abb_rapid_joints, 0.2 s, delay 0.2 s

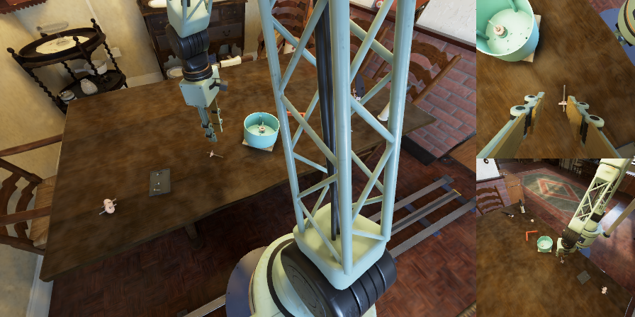R joints -7 24 125 -9 35 -34, 594 40 130, -6 -10 -99, -75 67 -2, 46. Torso joints 7. Base. Camera 49 180 670, 56 -25 -79, -41 -91 0
MoveAbsJ [-7.2,24.4,125.1,-9.0,34.6,-33.5], vmax, fine, tool0;
g_MoveTo 46.0;
Set_torso [7.3];
Set_base [0.0,0.0,0.0];

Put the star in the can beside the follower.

MoveAbsJ [-9.4,27.7,126.4,-8.3,30.9,-36.2], vmax, fine, tool0;
